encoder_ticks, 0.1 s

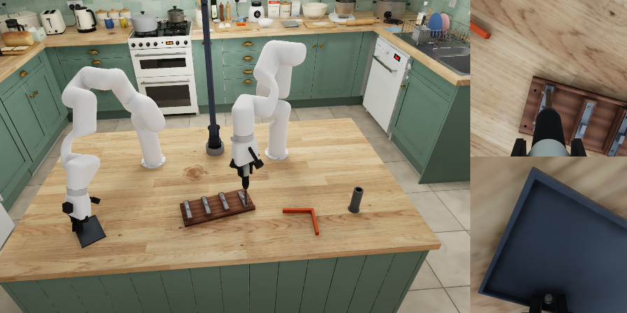R joints -40 22 7 135 -34 2 -151, 515 -573 33, 32 -18 -93, 50 87 0, 11. L joints 30 -5 -2 123 -2 61 59, 456 126 225, 2 2 -100, 49 -87 -1, 34. Camera 1444 44 1028, -80 4 -60, 7 100 -3
1593,2293,2128,3589,1666,2071,332,11,2392,1996,2025,3445,2023,2746,2714,34

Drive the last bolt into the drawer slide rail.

1593,2293,2128,3589,1666,2071,332,0,2392,1995,2025,3456,2023,2734,2716,0
